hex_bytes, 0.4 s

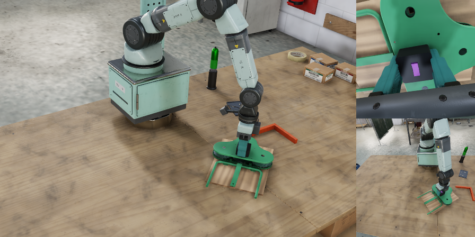R 280 918 1318, 0 100 -1, 30 1 95, 48. Camera 1736, 3 52 85, 100 -5 0

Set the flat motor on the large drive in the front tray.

8058008627F981C81D9A0
